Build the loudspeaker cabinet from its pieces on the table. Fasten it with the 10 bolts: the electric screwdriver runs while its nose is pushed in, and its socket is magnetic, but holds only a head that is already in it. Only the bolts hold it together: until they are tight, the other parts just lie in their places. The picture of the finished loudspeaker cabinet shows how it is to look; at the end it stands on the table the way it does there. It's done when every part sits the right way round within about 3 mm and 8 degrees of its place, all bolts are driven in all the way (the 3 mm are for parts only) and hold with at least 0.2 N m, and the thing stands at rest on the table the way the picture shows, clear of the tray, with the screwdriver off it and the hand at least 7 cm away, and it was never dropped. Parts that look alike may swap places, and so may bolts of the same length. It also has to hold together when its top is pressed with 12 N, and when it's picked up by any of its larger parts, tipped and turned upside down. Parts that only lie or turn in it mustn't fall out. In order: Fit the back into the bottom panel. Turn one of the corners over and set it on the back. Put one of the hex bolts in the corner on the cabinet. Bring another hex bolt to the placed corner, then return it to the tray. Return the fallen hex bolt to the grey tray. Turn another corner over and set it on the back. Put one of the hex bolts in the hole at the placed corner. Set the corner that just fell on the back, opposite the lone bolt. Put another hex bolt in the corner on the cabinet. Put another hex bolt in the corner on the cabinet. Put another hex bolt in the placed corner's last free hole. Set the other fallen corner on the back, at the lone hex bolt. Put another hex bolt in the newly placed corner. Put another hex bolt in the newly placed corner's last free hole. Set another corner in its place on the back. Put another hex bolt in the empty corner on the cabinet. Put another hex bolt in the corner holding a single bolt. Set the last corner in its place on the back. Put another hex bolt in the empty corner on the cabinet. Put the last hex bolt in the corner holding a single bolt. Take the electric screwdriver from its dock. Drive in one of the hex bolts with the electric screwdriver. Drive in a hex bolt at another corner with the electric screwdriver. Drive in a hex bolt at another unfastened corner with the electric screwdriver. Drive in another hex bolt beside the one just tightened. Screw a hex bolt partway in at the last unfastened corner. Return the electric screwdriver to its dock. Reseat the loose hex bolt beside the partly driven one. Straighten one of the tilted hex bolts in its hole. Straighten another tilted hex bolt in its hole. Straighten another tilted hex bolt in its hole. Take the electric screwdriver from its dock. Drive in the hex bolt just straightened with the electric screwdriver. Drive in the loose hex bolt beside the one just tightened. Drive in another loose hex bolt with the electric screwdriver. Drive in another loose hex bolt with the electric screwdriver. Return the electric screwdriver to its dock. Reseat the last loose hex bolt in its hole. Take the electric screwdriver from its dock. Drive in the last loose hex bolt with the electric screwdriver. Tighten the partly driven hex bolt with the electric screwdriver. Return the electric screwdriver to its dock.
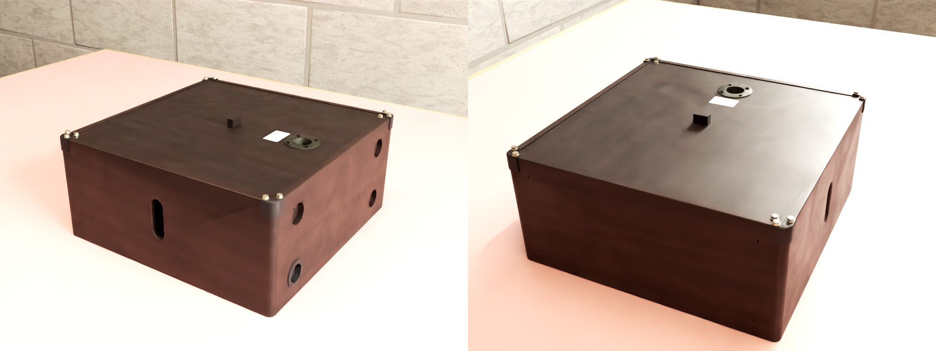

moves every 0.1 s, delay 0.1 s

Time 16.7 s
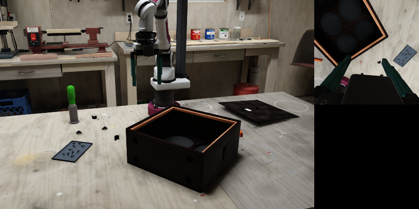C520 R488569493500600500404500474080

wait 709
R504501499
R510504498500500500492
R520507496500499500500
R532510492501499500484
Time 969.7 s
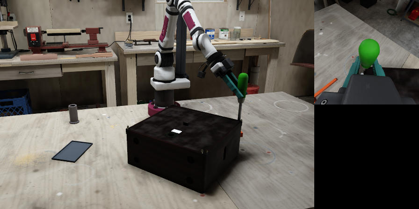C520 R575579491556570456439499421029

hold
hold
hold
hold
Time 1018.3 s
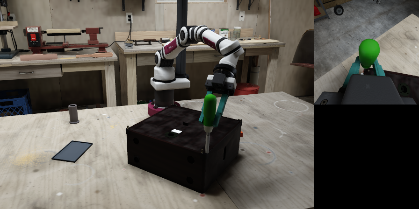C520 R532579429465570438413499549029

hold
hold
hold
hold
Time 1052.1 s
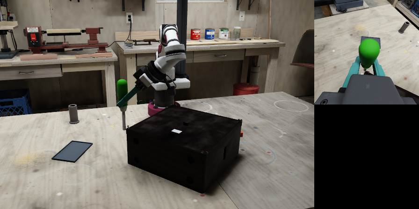C520 R466579472431570518525499597029

R500489500
R500491501
R500494501
hold
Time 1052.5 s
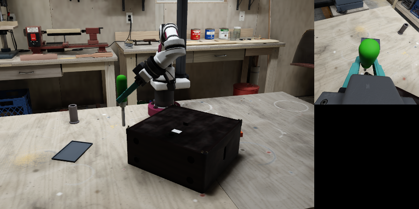C520 R466575472431570518525499597029

hold
hold
hold
hold
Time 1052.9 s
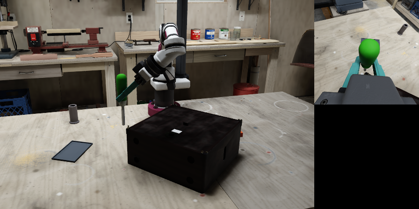C520 R465575472431570518525499597029

R502499499
R504499499
R507499499
R508499499
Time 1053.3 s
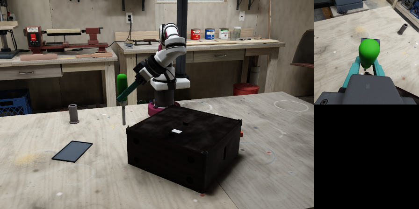C520 R466575472431570518525499597029

R507499499
R505499499
hold
hold
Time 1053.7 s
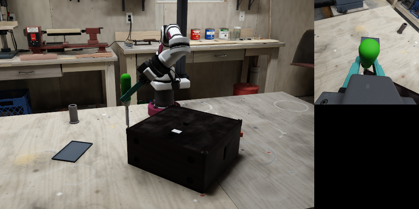C520 R469574471431570518525499597029

hold
hold
hold
hold
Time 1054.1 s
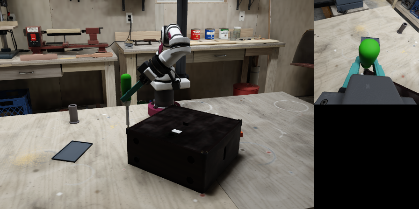C520 R469574471431570518525499597029

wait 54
R500499502
R500499504
R499499505
R500499506
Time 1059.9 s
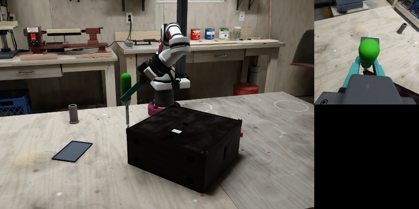C520 R469574472431570518525499597029

R500499506
R500499505
R499499503
hold
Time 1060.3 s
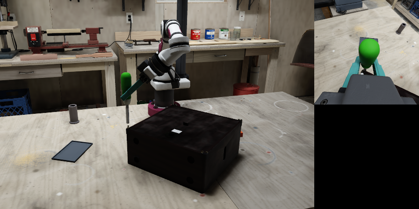C520 R469574474431570518525499597029

hold
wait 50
R501501500
R501503501
R501504501
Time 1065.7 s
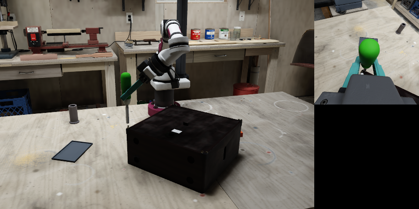C520 R469574475431570518525499597029

R501504501
R501504501
R500503501
R500502500
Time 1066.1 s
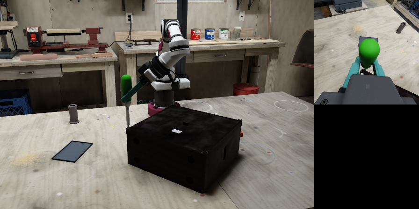C520 R469576475431570518525499597029

R500501500
R500501500
hold
hold
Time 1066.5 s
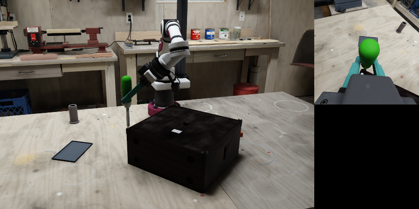C520 R469577475431570518525499597029

R500500500
R501500499
R501501499
hold
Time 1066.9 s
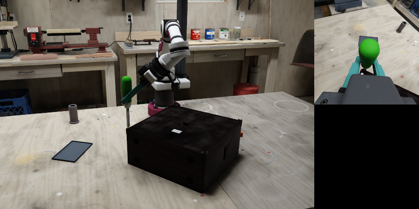C520 R469577475431570518525499597029

hold
R500502500
hold
R500502500
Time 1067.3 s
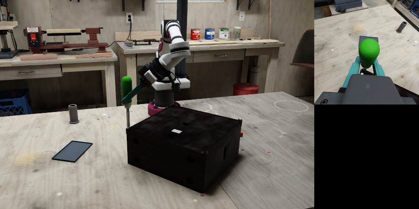C520 R469578475431570518525499597029

hold
R500502501
hold
hold
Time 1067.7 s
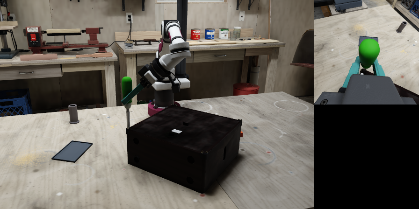C520 R469578475430570518525500597029

R500502500
hold
R501503501
hold
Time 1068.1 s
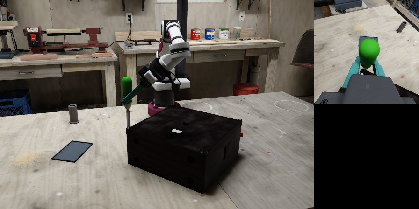C520 R469578475430569518525500597029

hold
R500503500
hold
hold
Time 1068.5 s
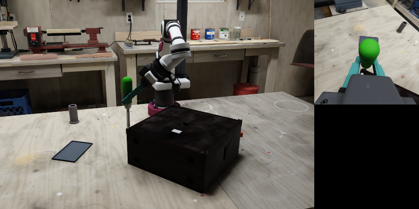C520 R469578475430569518525500597029

R500503500
hold
R500503501
hold
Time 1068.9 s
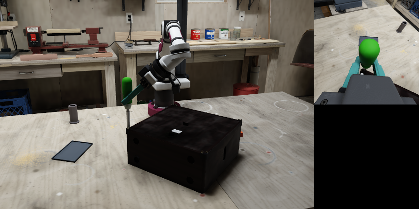C520 R469578475430569518525499597029

hold
hold
hold
hold
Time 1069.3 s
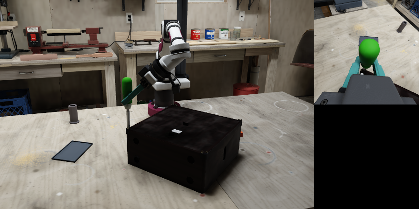C520 R469578475430569518525500597029

hold
hold
hold
hold
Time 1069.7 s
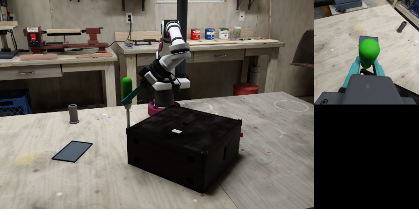C520 R469578475430569518525500597029

hold
hold
hold
hold
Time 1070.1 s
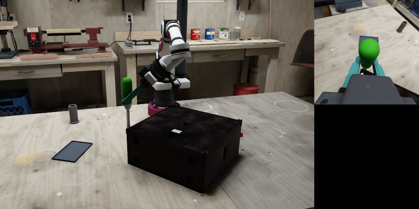C520 R469578475430569518525500597029

hold
hold
hold
hold
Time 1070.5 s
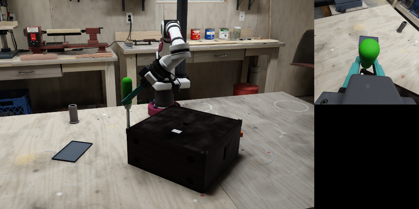C520 R469578475430569518525500597029

hold
hold
hold
hold
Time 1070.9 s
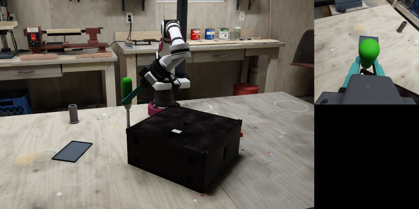C520 R469578475430569518525500597029

hold
hold
hold
hold
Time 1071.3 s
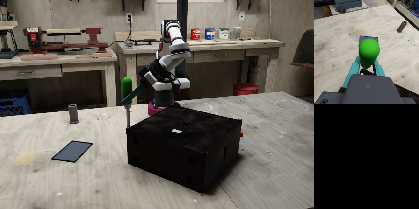C520 R469578475430569518525500597029

hold
hold
hold
hold
